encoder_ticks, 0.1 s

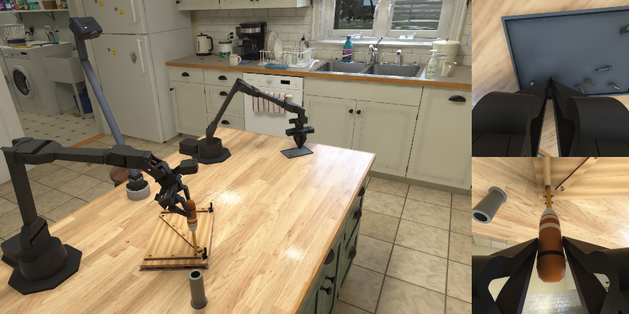R joints 31 6 92 1 52 0, 480 -219 207, 43 27 -86, -51 86 1, 31. L joints -35 32 84 1 64 99, 456 741 15, 1 -1 -100, -72 -70 0, 2. Camera 1051 -849 784, -48 76 -44, 86 51 -5
2396,2111,3091,2056,2645,2042,31,1652,2415,3000,2058,2778,3173,2

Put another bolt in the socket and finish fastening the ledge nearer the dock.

2398,2104,3080,2058,2656,2041,27,1652,2397,2999,2075,2803,3146,1
